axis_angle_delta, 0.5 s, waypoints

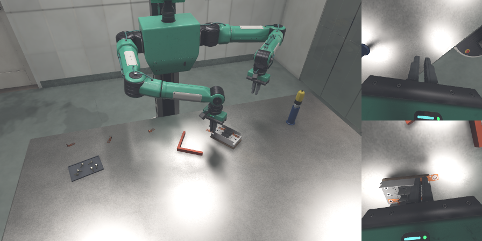R 593 100 80, 0 0 -100, -76 -65 0, 4. L 434 401 153, 0 0 -100, -81 -58 0, 11. Base. Camera 1457 -287 943, -74 19 -65, 25 97 -1

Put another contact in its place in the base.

right position: -0.4 3.7 -0.6; rotation: -0.04 -0.10 -0.99 4.5; gripper: 0.4
left position: 0.0 0.0 0.0
base: 0.0 0.0 0.0
